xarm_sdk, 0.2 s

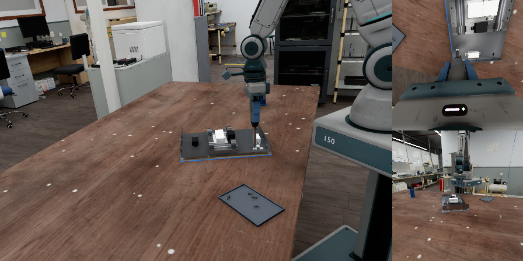R 247 -293 137, -1 1 -100, -51 -86 0, 34. Base. Camera 864 394 497, -45 -80 -40, -85 52 -7
arm.set_servo_cartesian([246.5, -292.9, 136.5, -179.8, 0.7, -30.6])
arm.set_gripper_position(265)
base.move(0.0, 0.0, 0.0)

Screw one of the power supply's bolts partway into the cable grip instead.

arm.set_servo_cartesian([245.7, -292.4, 136.0, -179.8, 0.7, -30.6])
arm.set_gripper_position(2)
base.move(0.0, -0.1, 0.0)
